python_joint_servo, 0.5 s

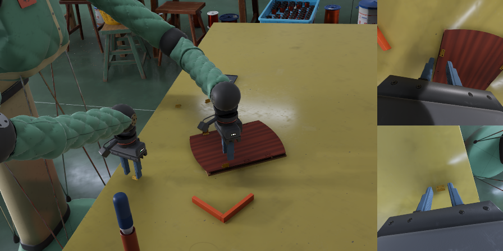R joints 69 49 -116 124 -128 66 11, 484 -190 792, 0 0 -100, -97 25 0, 38. L joints 48 12 -65 80 47 -94 89, 781 -86 830, 0 0 -100, -53 85 0, 30. Torso joints 830. Camera 1040 -1172 1655, -28 80 -54, 96 28 -9
right.servo_j([1.207, 0.861, -2.024, 2.164, -2.233, 1.153, 0.189])
right.gripper.move(0.038)
left.servo_j([0.841, 0.211, -1.137, 1.401, 0.824, -1.637, 1.559])
left.gripper.move(0.030)
torso.move(0.830)

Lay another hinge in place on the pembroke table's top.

right.servo_j([1.185, 0.852, -2.025, 2.139, -2.250, 1.138, 0.190])
